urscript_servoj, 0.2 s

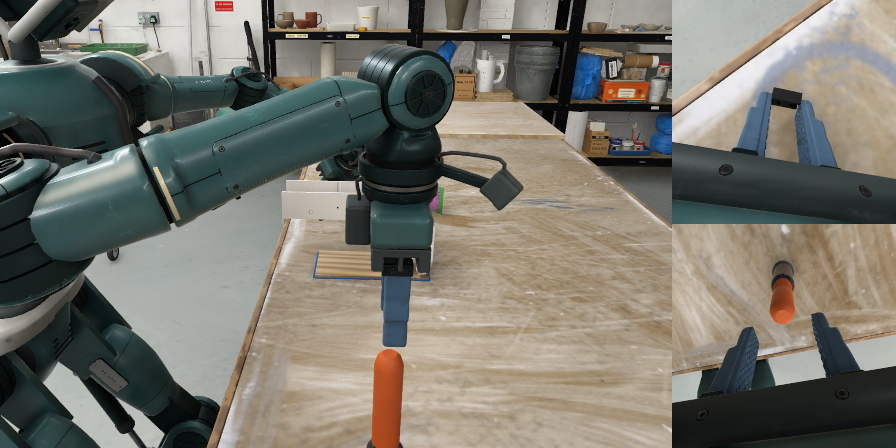R joints 101 48 -83 73 -87 106 25, 535 -336 276, 0 0 -100, 1 -100 0, 50. L joints 87 58 -120 52 -99 91 126, 390 632 51, -49 41 -77, 74 66 -12, 23. Torso joints 344. Base. Camera 509 -793 560, -5 92 -39, 100 6 0
servoj([1.7543, 0.8364, -1.4571, 1.2800, -1.5209, 1.8452, 0.4444]) # right
rq_move(140) # right
servoj([1.5151, 1.0117, -2.0967, 0.9151, -1.7260, 1.5948, 2.1983]) # left
rq_move(201) # left
set_torso([0.344])
set_base([0.000, 0.000, 0.0000])

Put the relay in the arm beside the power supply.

servoj([1.7545, 0.8367, -1.4571, 1.2810, -1.5209, 1.8453, 0.4450]) # right
servoj([1.5328, 1.0502, -2.0287, 0.9054, -1.6008, 1.6450, 1.9660]) # left
rq_move(254) # left
set_base([0.000, 0.000, -0.0002])
